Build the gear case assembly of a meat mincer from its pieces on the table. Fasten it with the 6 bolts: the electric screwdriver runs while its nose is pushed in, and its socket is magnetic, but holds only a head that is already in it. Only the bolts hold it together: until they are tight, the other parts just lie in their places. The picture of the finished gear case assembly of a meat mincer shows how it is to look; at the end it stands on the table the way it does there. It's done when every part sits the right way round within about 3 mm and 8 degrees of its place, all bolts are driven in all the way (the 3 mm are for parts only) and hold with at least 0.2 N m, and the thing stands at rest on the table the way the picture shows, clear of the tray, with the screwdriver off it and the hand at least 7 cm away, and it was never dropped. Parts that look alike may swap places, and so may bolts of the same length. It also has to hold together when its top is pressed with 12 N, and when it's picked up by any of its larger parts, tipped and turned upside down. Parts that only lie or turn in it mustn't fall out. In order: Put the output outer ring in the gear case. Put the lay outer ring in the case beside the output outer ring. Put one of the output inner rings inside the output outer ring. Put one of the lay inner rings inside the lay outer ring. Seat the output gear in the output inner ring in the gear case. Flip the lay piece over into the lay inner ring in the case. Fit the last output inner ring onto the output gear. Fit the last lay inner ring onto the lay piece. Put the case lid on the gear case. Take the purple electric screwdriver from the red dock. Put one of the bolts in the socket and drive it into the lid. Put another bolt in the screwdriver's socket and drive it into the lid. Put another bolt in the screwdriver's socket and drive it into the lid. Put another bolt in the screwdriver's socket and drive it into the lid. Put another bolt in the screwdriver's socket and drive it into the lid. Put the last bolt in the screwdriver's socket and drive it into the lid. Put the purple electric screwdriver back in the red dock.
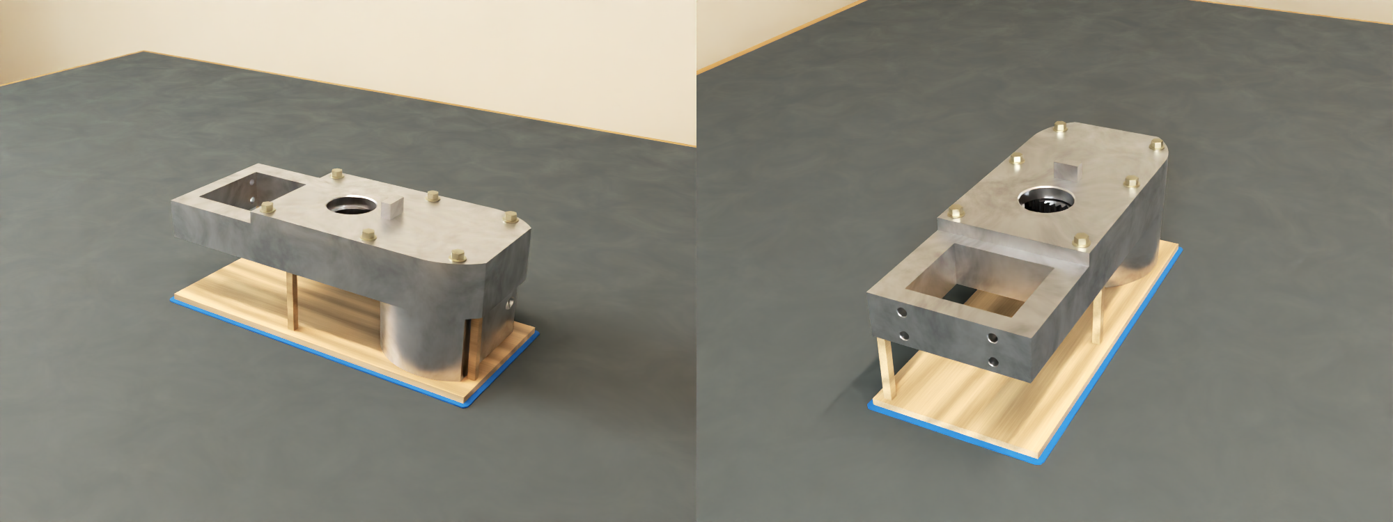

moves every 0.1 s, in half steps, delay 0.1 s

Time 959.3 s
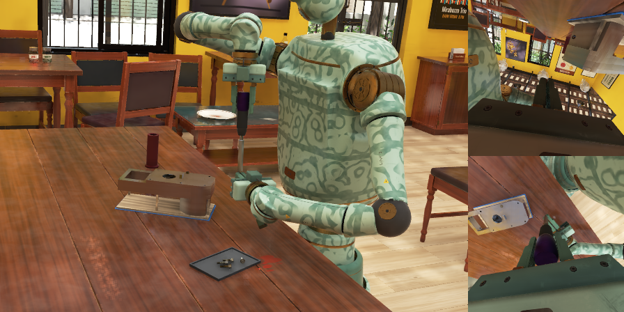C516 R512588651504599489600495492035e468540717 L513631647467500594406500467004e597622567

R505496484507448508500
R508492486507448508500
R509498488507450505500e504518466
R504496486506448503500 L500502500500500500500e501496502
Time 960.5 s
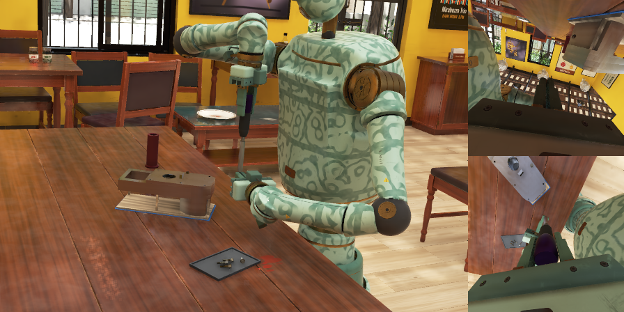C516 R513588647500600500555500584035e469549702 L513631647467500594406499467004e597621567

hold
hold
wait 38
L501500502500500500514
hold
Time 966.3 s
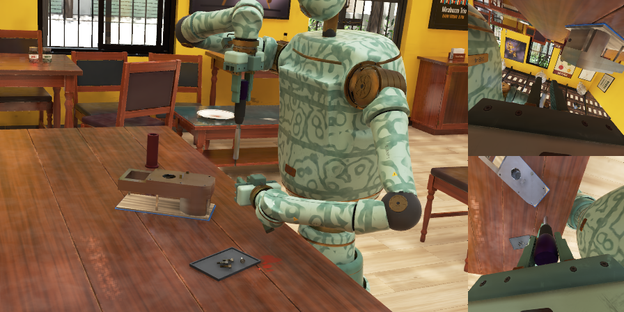C516 R509579647500600500568500573035e470542705 L516631637467504594406507467018e601616563

R449496503500558500500e497488531 L503500464488494449500e489444442
R447500504500558500500 L500502466487490446500
R447504504500558500500 L499504464486488444500
R447506504498560501500 L499504464486486444500
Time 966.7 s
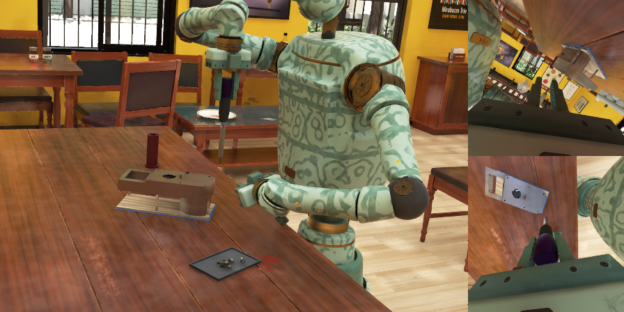C516 R498579647500600499592500539035e469539712 L516632629467524591416537460018e599605552

R450510504499560503500 L502508465487482446495
R451512502500560500500e499498519 L500508466485480447500
R451512502500560500500 L499508464485476447500e484454479
R452516503500558500500 L499510464484474450500
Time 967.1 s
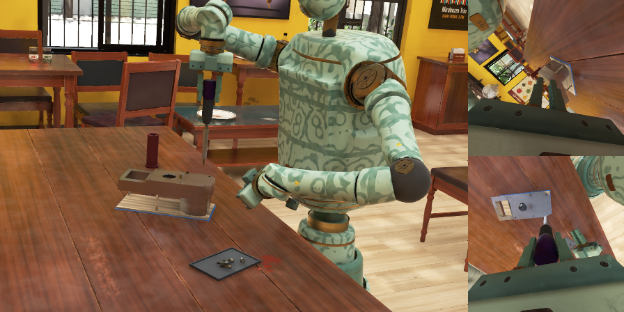C516 R487581647500600499600500495035e468537717 L516633621469546583442560445013e597593546

R452522503500558500500 L501514463484472450500
R454516500498556501500 L499508460482468450500
R463522504498550501500 L502512462483464452500
R472524504501538502500 L503514464482462455500
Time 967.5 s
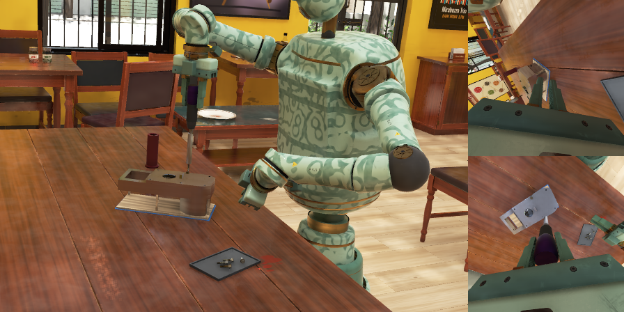C516 R477586648500600499589500455035e468538720 L516636613473566570480568429013e594586542

R480524502500524500500 L501514463483462457500
R491518500500512500500 L501514463483460459500
R499510503 L502516462481458460500
R503502501 L501516463480456463500
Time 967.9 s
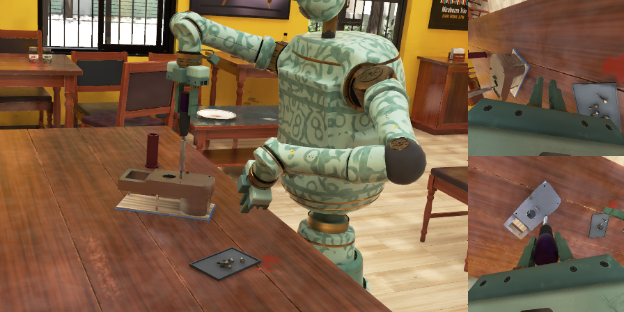C516 R473591648499600499581500441035e467539721 L516639605478581554521558421013e591582541

L501514463479454466500
L501514463478452468500
L501514463476452472500
L502516462475450475500
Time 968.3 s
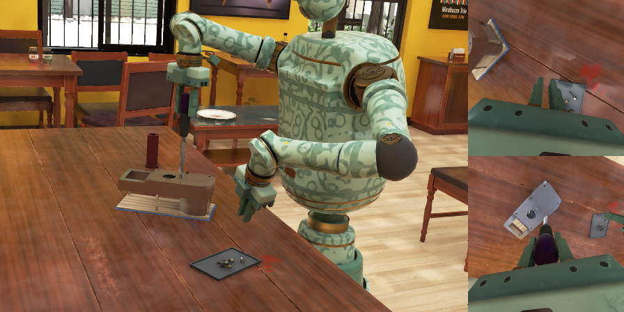C516 R473591648499600499581500441035e467540720 L516642598484593534559537428013e586580541

L502516462476448477500
L502518462475446479500
R501498502 L502518462473446483500
L501518463470444487500
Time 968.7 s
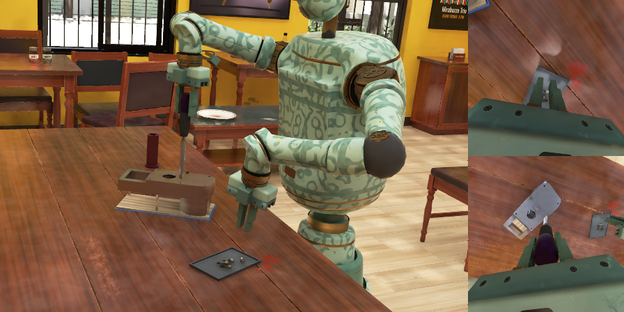C516 R473591648499600499581500441035e467540720 L517646590491599512586514452013e580579541

L502516465472446490500
L501514468474452494500
L502514474477458495500
L501510481483470498500
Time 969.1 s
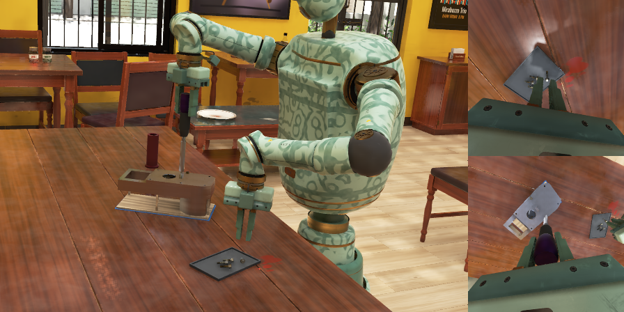C516 R473591648499600499581500441035e467540721 L517650583498600491599501485013e573579543

L501504488488480499500
hold
L502500499
hold
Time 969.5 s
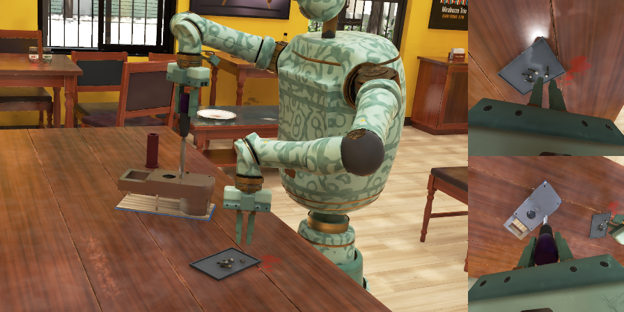C516 R473591648499600499581500441035e467540721 L517651581500599484600500497013e570579544

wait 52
R503502501
R504508498
R504510498
R502508499
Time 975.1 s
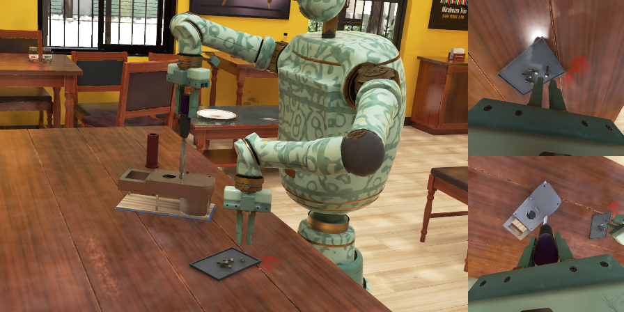C516 R473592648499600499581500441035e467540720 L517651581500599484600500497013e570580544

R501506502
hold
R501500502
R502500499
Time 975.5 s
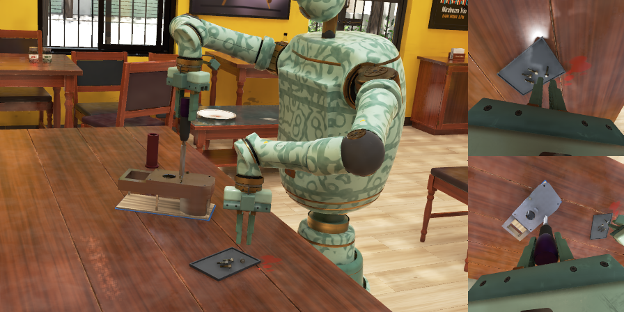C516 R473594648499600499581500441035e467541720 L517651581500599484600500497013e570580544

R502502499
hold
R501500502
hold
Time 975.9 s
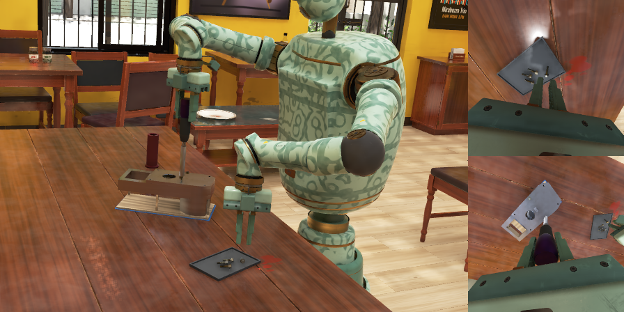C516 R473595648499600499581500441035e467542720 L517651581500599484600500497013e570580544

hold
hold
hold
hold
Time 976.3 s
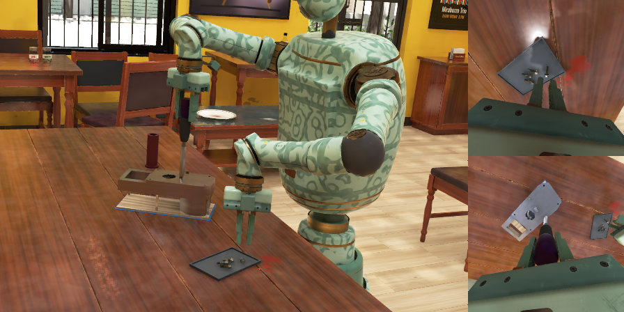C516 R473595648499600499581500441035e467542720 L517651581500599484600500497013e570580544

hold
hold
hold
hold
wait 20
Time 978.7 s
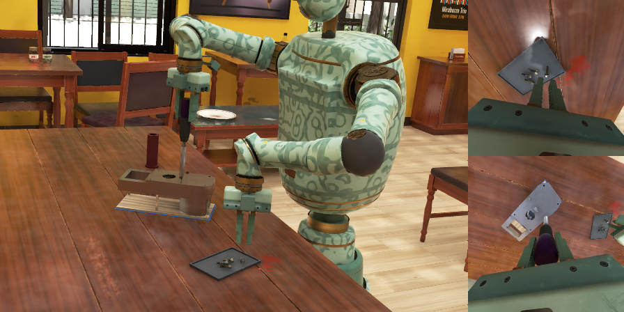C516 R473595648499600499581500441035e467542720 L517651581500599484600500497013e570580544

hold
hold
hold
hold
